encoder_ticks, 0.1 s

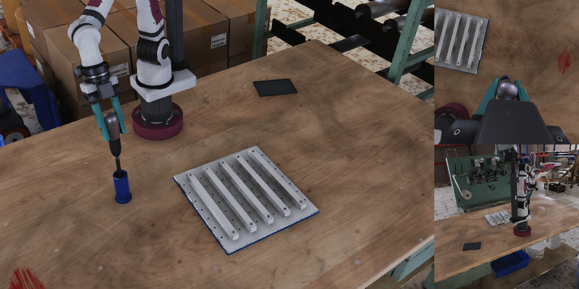R joints 57 2 119 7 60 -89, 243 -244 242, 35 2 -94, 4 -100 0, 34. Camera 1101 -553 968, -61 45 -65, 57 82 3
2701,2071,3402,2126,2727,1034,34

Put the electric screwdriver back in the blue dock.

2702,2100,3445,2175,2647,1019,0
